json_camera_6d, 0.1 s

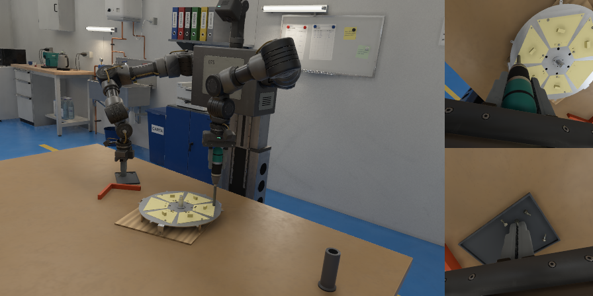R -450 117 1636, -8 96 27, 3 -27 96, 2. L -20 62 1275, -7 96 26, -99 -4 -14, 36. Base. Camera 1353, 7 -96 -26
{"right": {"position": [-0.450, 0.117, 1.636], "rotation": [-0.997, -0.082, 0.013, 0.034, -0.265, 0.964], "gripper": 0.002}, "left": {"position": [-0.020, 0.062, 1.275], "rotation": [0.127, 0.266, -0.956, -0.989, -0.037, -0.142], "gripper": 0.036}, "base": [0.000, 0.000, 0.000]}

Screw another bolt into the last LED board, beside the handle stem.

{"right": {"position": [-0.450, 0.118, 1.636], "rotation": [-0.997, -0.083, 0.012, 0.034, -0.268, 0.963], "gripper": 0.000}, "left": {"position": [-0.020, 0.065, 1.276], "rotation": [0.117, 0.268, -0.956, -0.990, -0.041, -0.133], "gripper": 0.000}, "base": [0.000, 0.000, 0.000]}
